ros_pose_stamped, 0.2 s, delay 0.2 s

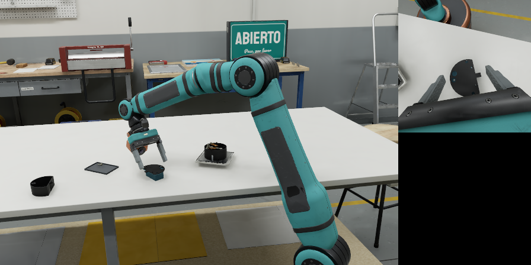R 491 484 62, -48 -29 -83, -51 86 0, 94. Camera -814 509 607, 94 -15 -32, -16 -99 -2
pose: {position: {x: 0.4911, y: 0.4843, z: 0.0622}, orientation: {x: 0.256, y: -0.922, z: 0.078, w: 0.281}}
gripper: {position: 0.0944}

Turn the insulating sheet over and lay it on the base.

pose: {position: {x: 0.4940, y: 0.4822, z: 0.0419}, orientation: {x: 0.255, y: -0.922, z: 0.078, w: 0.281}}
gripper: {position: 0.0974}
